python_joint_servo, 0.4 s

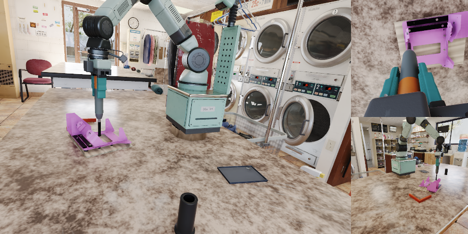R joints 13 38 38 106 -32 46 22, 456 92 225, 0 0 -100, 35 -94 1, 30. Camera 500 835 371, -42 -86 -28, -91 41 10
arm.servo_j([0.223, 0.670, 0.661, 1.852, -0.565, 0.809, 0.375])
arm.gripper.move(0.030)

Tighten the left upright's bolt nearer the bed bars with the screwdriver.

arm.servo_j([0.221, 0.673, 0.658, 1.850, -0.566, 0.807, 0.376])
arm.gripper.move(0.000)
